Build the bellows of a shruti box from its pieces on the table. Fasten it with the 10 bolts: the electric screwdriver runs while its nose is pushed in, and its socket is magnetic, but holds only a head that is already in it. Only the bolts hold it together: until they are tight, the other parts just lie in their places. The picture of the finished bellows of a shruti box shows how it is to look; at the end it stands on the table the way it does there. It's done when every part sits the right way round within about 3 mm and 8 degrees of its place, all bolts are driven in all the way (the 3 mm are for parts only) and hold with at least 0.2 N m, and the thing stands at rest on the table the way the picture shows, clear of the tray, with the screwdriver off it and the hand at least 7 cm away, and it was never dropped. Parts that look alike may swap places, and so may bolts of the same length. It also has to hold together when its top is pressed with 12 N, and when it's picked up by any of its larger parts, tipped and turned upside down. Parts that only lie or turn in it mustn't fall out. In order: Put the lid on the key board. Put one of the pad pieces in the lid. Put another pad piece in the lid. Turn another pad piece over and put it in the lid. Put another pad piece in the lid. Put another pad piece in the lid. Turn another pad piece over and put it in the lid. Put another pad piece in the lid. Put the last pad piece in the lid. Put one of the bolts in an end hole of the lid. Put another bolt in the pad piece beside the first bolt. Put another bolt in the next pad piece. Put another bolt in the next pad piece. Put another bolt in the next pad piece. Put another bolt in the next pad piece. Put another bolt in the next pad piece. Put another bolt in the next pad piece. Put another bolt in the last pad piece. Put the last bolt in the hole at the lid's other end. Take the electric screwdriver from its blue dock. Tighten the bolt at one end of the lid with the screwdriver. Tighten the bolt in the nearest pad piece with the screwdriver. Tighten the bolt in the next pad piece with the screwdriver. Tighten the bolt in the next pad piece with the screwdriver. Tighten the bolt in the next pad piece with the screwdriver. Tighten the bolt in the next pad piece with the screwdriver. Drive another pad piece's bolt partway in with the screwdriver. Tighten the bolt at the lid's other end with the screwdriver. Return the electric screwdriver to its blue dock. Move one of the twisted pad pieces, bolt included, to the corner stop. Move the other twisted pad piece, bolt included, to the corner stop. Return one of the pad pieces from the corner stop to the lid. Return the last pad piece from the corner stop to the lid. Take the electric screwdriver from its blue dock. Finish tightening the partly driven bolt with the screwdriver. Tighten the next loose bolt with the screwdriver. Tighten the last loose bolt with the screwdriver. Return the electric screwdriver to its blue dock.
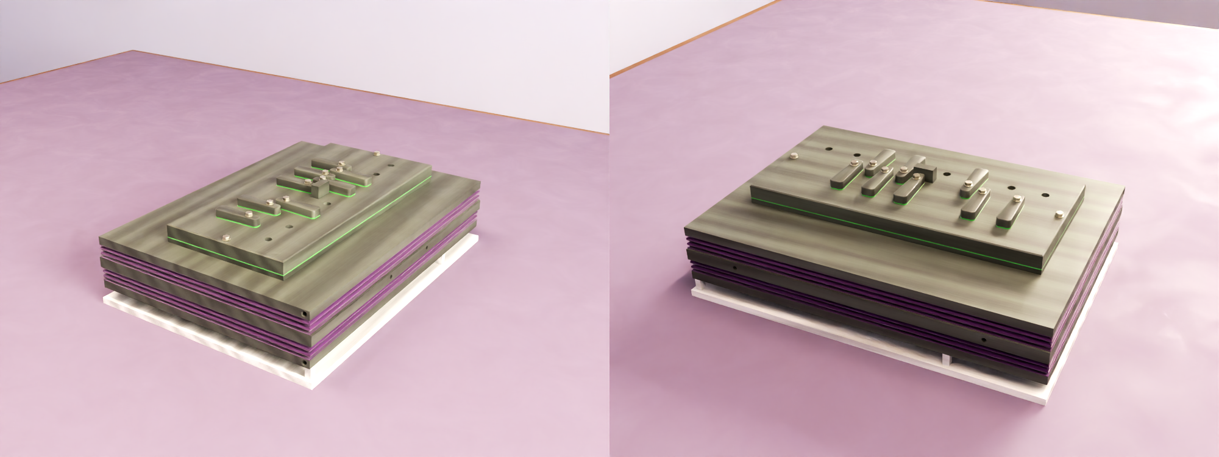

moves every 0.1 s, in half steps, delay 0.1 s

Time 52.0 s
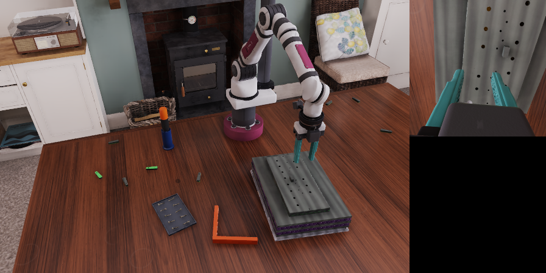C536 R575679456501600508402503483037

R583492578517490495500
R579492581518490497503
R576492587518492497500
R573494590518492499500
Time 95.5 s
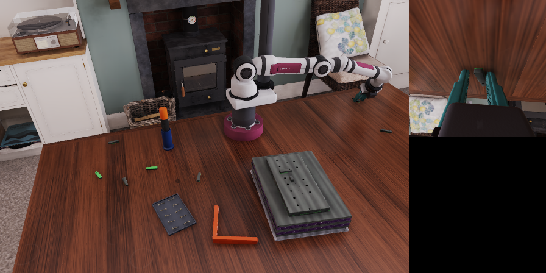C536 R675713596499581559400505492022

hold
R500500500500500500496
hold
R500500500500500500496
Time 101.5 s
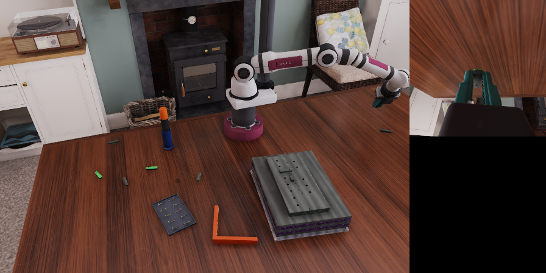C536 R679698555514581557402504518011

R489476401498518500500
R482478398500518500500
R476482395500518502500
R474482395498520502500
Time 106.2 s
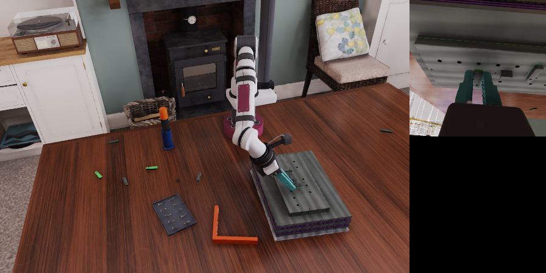C536 R558688432559581505490500600011

R500510502
R500510502
R500510500
R498510500
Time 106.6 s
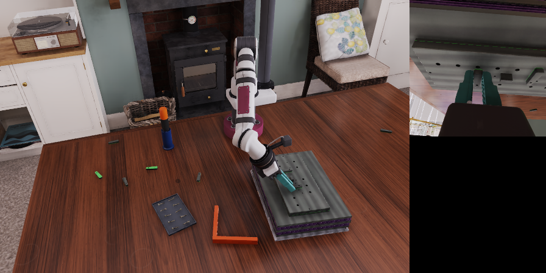C536 R558690432559581505490500600011

R500508500
R500506500
R500504500
hold
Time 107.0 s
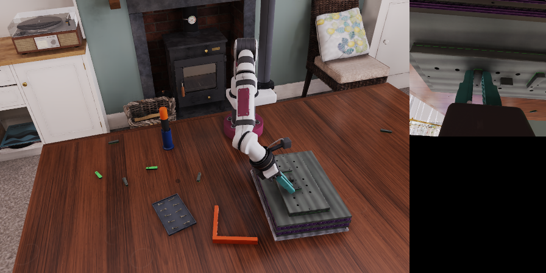C536 R558691432559581505490500600011

R500502500
hold
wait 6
R500500500500500500506
hold
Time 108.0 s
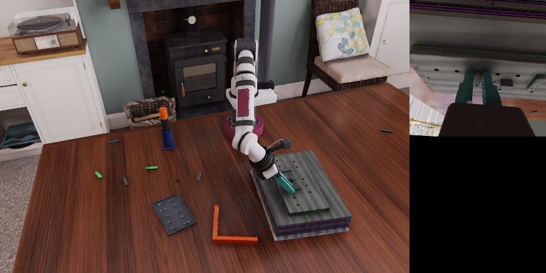C536 R558692432559581505490500600015

hold
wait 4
R500494500
R500486500
R498478502
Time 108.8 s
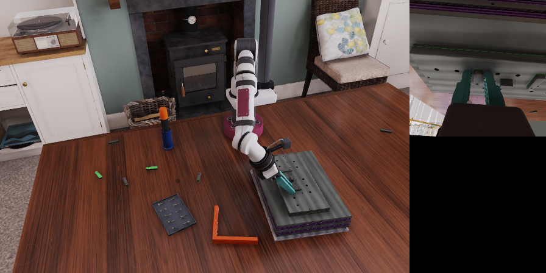C536 R558691432559581505490500600017

R498472502
R498474500
R500482498
R500490498
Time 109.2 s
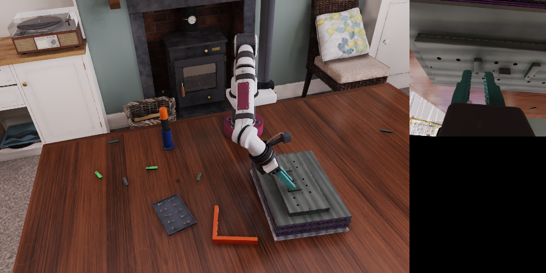C536 R557685432559581505491501600017

hold
hold
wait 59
R500498500
R496496503
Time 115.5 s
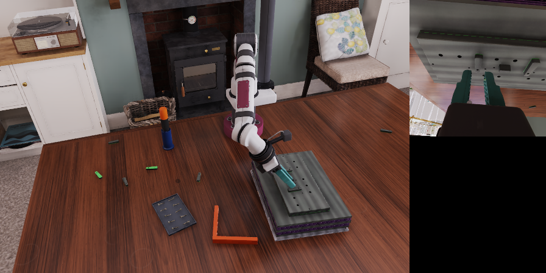C536 R557685432559581505490500600017

R488492504498500502500
R469490507497502505500
R449490510497502509500
R427490515496502513500
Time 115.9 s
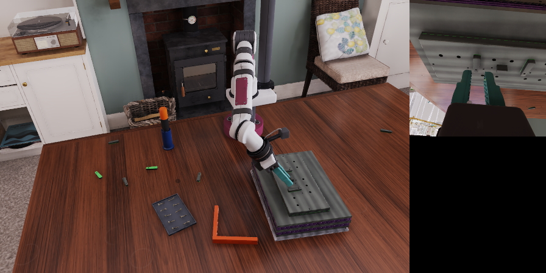C536 R551683434556583503492502600017

R412494520494504515504
R405496525494504515500
R403500529497504517500
R402504531497502519500
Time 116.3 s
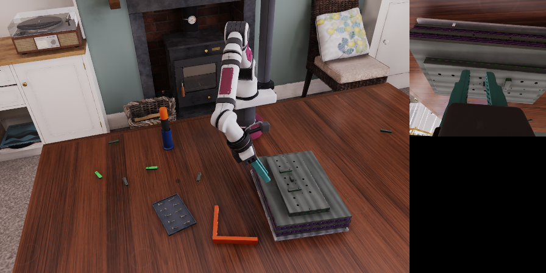C536 R534681438548588498494506600021

R402506531497502519500
R404506535499502518500
R405508539499502518500
R404512543499502516503
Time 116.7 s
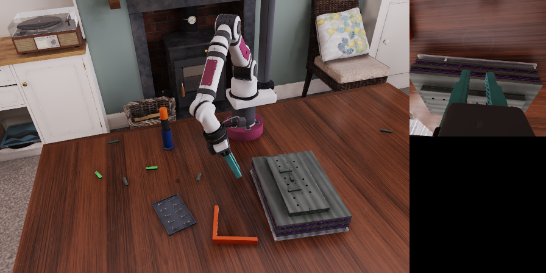C536 R513683445537593495495508600021

R402514546500502516500
R404512549501500518500
R411512550503500518497
R415516552502500516500
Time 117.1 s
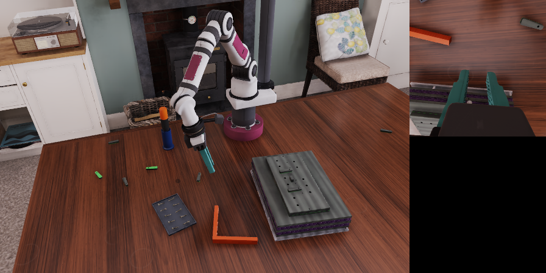C536 R492685455526596493496508600024

R417520551502500516500
R417524553502500516500
R417526553504500516500
R418526555504498516500
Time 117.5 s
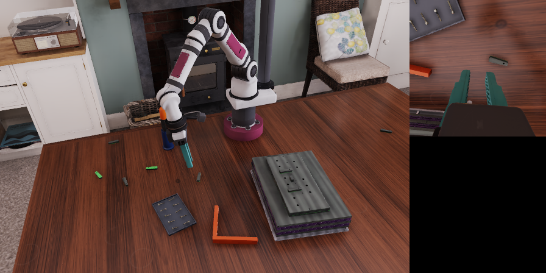C536 R474690466516598494495507600021

R416526558504498516500
R418528561504498514504
R425530562506498513500
R434534559506498513500
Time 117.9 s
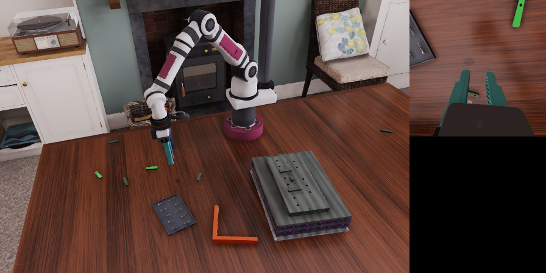C536 R456695479508600496493504600025

R445538553504500512500
R459536539503500508500
R473530524503498506500
R484522513
